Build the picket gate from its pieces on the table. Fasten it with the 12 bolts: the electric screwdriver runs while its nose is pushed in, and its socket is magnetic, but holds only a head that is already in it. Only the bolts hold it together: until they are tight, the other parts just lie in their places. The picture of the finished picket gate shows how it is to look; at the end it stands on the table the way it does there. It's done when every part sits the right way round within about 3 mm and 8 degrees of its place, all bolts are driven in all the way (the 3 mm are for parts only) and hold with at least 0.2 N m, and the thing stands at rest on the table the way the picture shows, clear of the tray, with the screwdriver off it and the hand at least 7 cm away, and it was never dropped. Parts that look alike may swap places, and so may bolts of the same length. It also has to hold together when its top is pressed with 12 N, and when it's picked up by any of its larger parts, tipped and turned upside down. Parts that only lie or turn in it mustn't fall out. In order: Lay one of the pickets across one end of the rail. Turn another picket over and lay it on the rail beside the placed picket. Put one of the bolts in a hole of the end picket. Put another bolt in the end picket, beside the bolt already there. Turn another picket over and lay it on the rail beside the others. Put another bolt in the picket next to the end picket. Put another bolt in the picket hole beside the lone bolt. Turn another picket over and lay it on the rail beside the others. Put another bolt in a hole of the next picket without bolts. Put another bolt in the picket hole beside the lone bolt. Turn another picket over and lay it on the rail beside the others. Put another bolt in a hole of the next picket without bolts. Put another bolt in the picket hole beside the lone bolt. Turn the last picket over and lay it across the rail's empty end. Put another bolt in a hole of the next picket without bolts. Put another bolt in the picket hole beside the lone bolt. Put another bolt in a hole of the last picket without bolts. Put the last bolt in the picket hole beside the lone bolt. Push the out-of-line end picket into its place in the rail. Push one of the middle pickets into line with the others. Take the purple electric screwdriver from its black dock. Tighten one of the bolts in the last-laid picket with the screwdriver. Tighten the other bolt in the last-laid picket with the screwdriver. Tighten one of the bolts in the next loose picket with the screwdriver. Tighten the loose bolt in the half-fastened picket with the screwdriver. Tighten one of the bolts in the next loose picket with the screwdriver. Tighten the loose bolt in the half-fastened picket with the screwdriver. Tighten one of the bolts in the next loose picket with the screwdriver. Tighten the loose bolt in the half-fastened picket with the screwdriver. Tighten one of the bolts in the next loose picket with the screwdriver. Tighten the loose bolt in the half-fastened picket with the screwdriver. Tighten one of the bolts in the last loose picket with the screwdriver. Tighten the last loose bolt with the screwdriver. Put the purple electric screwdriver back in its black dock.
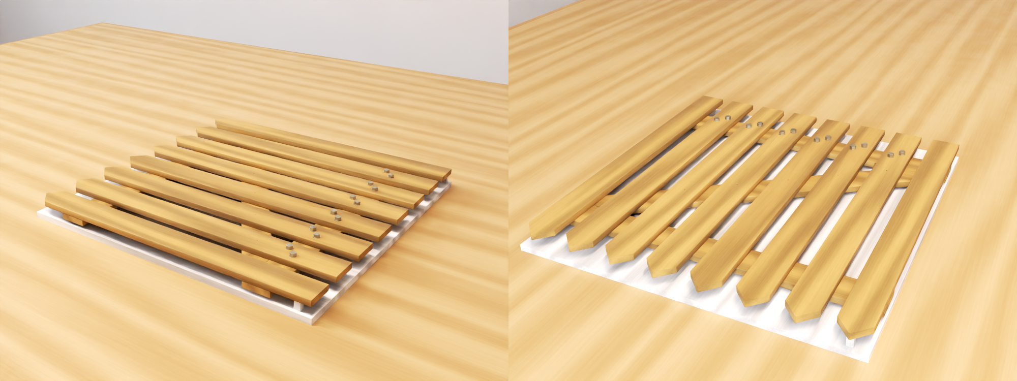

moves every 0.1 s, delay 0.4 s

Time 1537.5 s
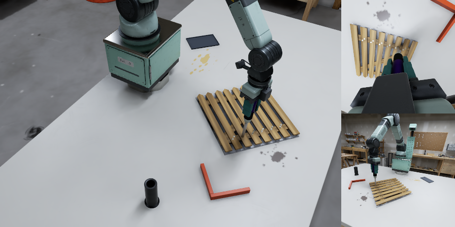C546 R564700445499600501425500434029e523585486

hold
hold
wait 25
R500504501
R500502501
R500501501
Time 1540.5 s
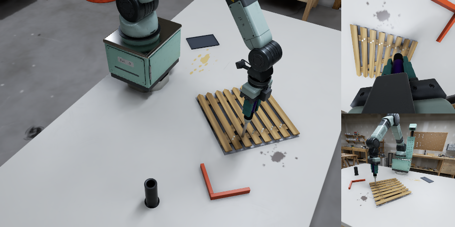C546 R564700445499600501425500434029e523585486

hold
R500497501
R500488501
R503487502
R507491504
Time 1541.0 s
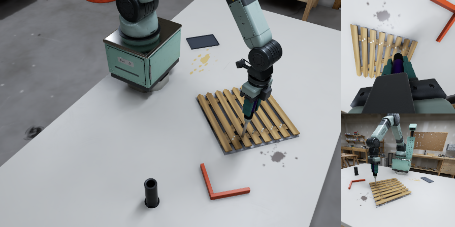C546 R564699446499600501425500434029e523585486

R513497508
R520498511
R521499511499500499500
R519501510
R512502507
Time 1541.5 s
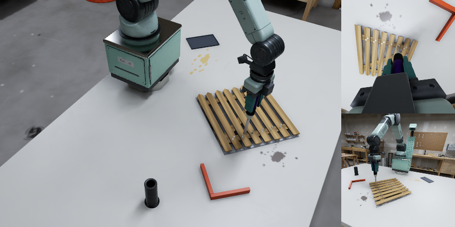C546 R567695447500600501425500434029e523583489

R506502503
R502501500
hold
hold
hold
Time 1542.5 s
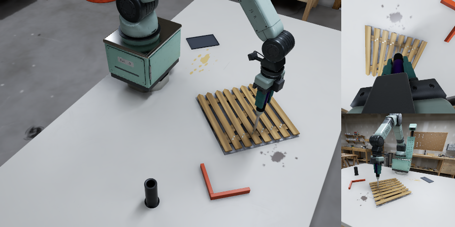C546 R575696452501600500425500434029e527585491

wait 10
R499500500
hold
R499500500
hold
hold
hold
hold
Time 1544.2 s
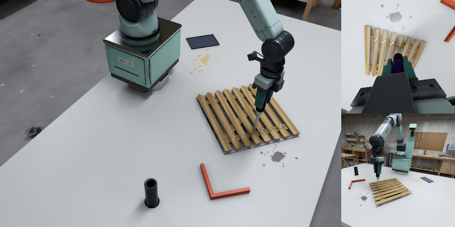C546 R575697452501600500425500434029e527585491

hold
hold
hold
hold
R500501500
R500503500
R500504500
R500505500
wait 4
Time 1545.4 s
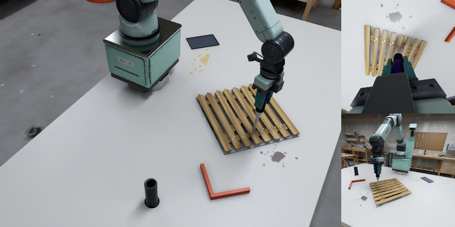C546 R575697452500600500425500434029e527586491

hold
hold
R499503499
hold
hold
R500504500
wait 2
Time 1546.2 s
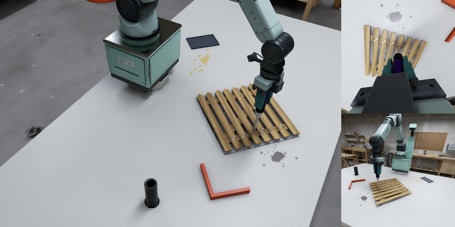C546 R575698451501600501425501434029e527586491

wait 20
R499504499
R499503499
hold
hold
R500504500
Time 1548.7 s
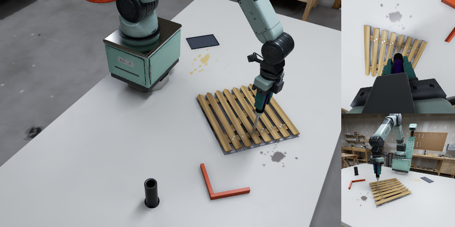C546 R575698451500600501425501434029e527586490

hold
hold
hold
hold
hold
hold
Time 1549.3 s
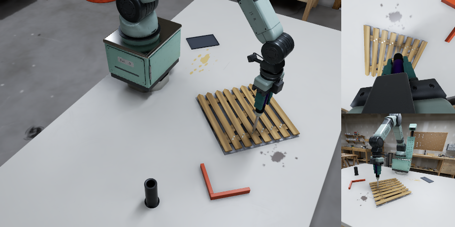C546 R575698451500600501425501434029e527586490

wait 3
R500501499
R500499499
hold
R500500500
R499493500
R500486500
R503487498
R505495495500500501500
R505503495
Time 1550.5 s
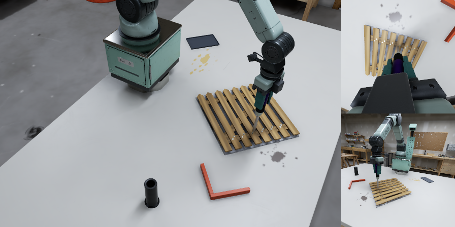C546 R575697451500600501425501434029e526585491

R504506497
R502506499
R502504499
hold
hold
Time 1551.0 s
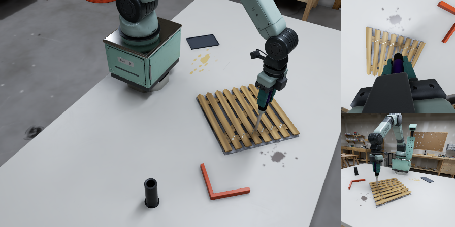C546 R576694450500600500425500434029e527585491

hold
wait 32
R499500501
R497500502
R496500503
R496500504
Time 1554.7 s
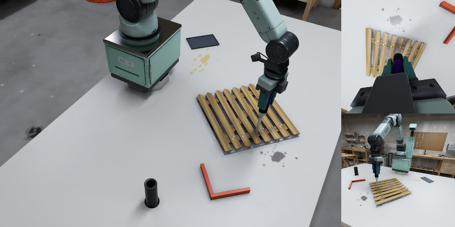C546 R577696449500600500425500434029e528587490

R497500505
R498500504
hold
R499499501
hold
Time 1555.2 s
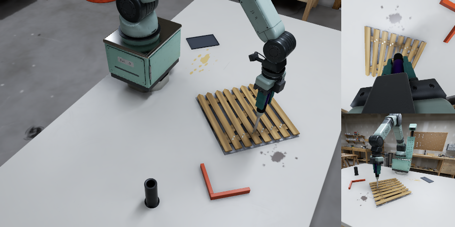C546 R575697451500600500425500434029e527586491

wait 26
R500499501
hold
R500499501
hold
hold
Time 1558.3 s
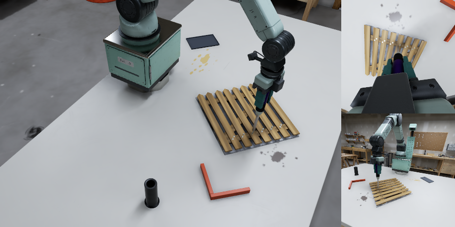C546 R575697452500600500425500434029e527585491

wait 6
R500500500
R500502500
R500503500
R500503500
R500504501
hold
hold
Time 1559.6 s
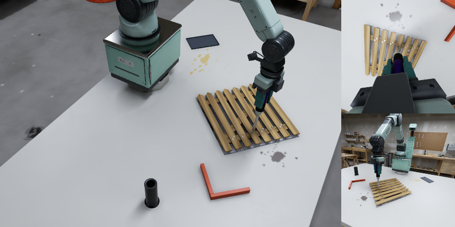C546 R575697452500600500425500434029e527585491

R499503500
hold
hold
R500503500
hold
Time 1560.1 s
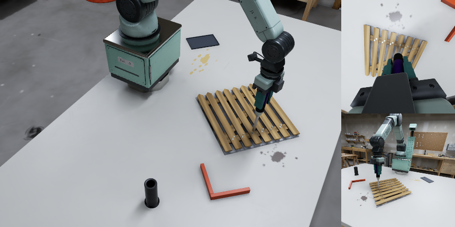C546 R575698452500600500425500434029e527586491

R500504499
hold
R500503499500500500500
hold
hold
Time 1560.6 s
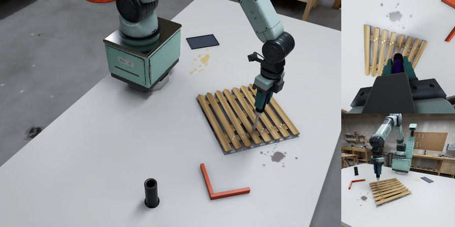C546 R575698452500600500425500434029e527586491

R499503499
hold
R500504499
R500503499
hold
hold
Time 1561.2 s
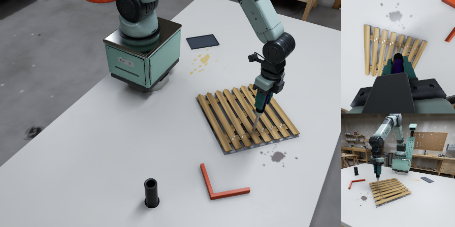C546 R575698452499600501425500434029e527586491

R500504499
hold
hold
hold
hold
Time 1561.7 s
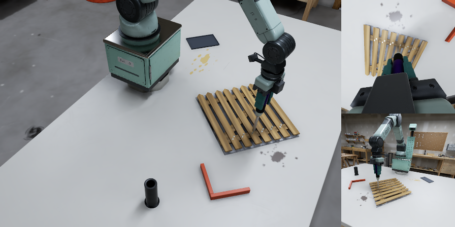C546 R575698452499600501425500434029e527587490

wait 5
R499502499
hold
R499501499
R500501500
R500501499
R500501499
hold
R500501498
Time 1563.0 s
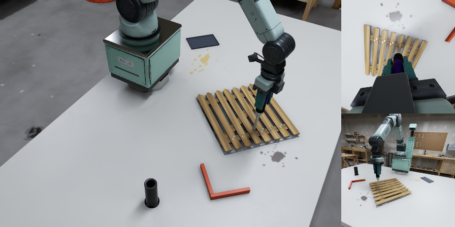C546 R575697452500600501425501434029e527586490

R500500498
hold
R500500499
hold
hold
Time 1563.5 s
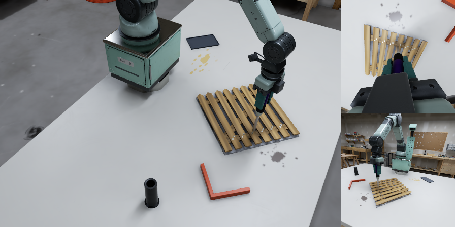C546 R575697451499600501425501434029e527586490

hold
hold
hold
hold
hold
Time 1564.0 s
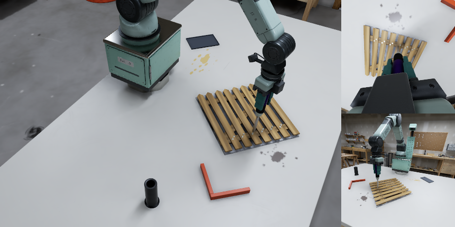C546 R575698451500600501425500434029e527587490

hold
hold
R500502500
R500503500
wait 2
R500503499
hold
R500503500
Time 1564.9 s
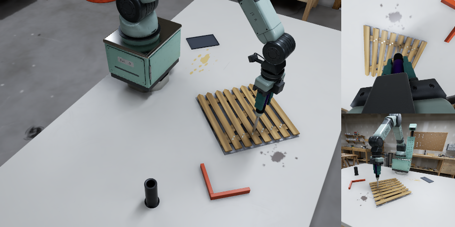C546 R575698451499600501425500434029e527587490

hold
R500503500
R500504500
hold
R500503500
hold
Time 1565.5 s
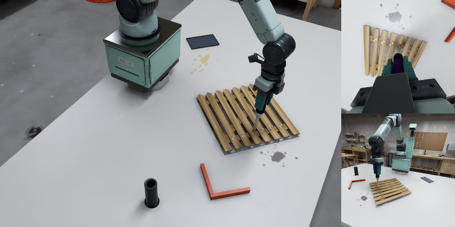C546 R575698451499600501425500434029e528587490

hold
hold
R500504500
hold
hold
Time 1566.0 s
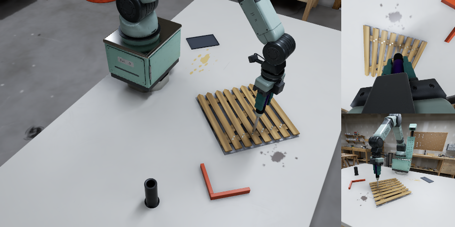C546 R575698451499600501425500434029e528587490

hold
hold
hold
hold
hold
